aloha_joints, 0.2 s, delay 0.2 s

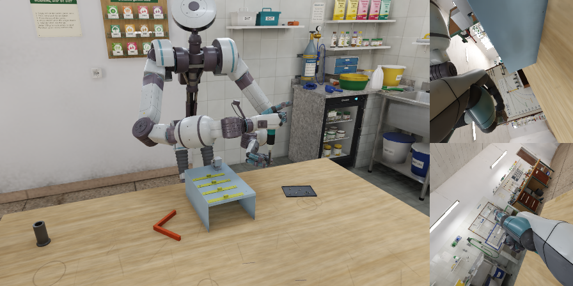R joints 63 19 -53 87 123 -38 20, 675 217 397, -54 84 2, 84 54 2, 0, tips 85 117 98, 32 52 86, 7 52 86. L joints 30 37 -45 111 -48 -37 3, 722 146 180, 90 41 -11, -43 89 -15, 0, tips 26 -49 134, 28 -64 135, 9 -55 81. Torso joints 530. Base. Camera 1755 -470 752, -88 30 -37, 33 94 -1
[0.525, 0.637, -0.777, 1.946, -0.834, -0.639, 0.060, 0.00, 0.026, -0.049, 0.134, 0.028, -0.064, 0.135, 0.009, -0.055, 0.081, 1.100, 0.333, -0.923, 1.512, 2.149, -0.667, 0.345, 0.00, 0.085, 0.117, 0.098, 0.032, 0.052, 0.086, 0.007, 0.052, 0.086, 0.530, 0.000, 0.000, 0.000]

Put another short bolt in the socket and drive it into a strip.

[0.538, 0.647, -0.794, 1.947, -0.830, -0.651, 0.071, 0.00, 0.024, -0.052, 0.132, 0.028, -0.062, 0.133, 0.009, -0.055, 0.081, 1.103, 0.335, -0.923, 1.515, 2.148, -0.666, 0.352, 0.00, 0.083, 0.118, 0.098, 0.032, 0.054, 0.080, 0.007, 0.054, 0.079, 0.531, 0.000, 0.000, 0.000]
